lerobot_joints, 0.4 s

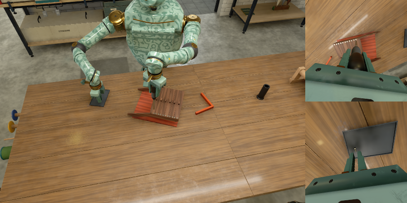R joints 71 51 -63 96 -146 113 92, 530 -303 37, 0 0 -100, -100 -1 0, 10. L joints 105 1 -62 48 128 -144 -115, 631 54 256, 1 -1 -100, -57 -82 0, 34. Torso joints 228. Base. Camera 1370 120 1068, -64 -6 -77, -10 99 0
{"right_j1.pos": 71.0, "right_j2.pos": 50.9, "right_j3.pos": -63.5, "right_j4.pos": 96.0, "right_j5.pos": -146.4, "right_j6.pos": 113.4, "right_j7.pos": 92.2, "right_grip.pos": 9, "left_j1.pos": 104.6, "left_j2.pos": 1.2, "left_j3.pos": -62.2, "left_j4.pos": 47.8, "left_j5.pos": 128.4, "left_j6.pos": -143.8, "left_j7.pos": -114.5, "left_grip.pos": 31, "t1.pos": 228.2, "forward.pos": 0.0, "left.pos": 0.0, "turn_left.pos": 0.0}

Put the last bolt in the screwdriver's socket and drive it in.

{"right_j1.pos": 68.8, "right_j2.pos": 50.0, "right_j3.pos": -63.7, "right_j4.pos": 94.7, "right_j5.pos": -147.3, "right_j6.pos": 110.6, "right_j7.pos": 92.7, "right_grip.pos": 9, "left_j1.pos": 104.7, "left_j2.pos": 1.2, "left_j3.pos": -62.3, "left_j4.pos": 47.8, "left_j5.pos": 128.6, "left_j6.pos": -143.8, "left_j7.pos": -114.4, "left_grip.pos": 0, "t1.pos": 228.3, "forward.pos": 0.1, "left.pos": 0.0, "turn_left.pos": 0.0}
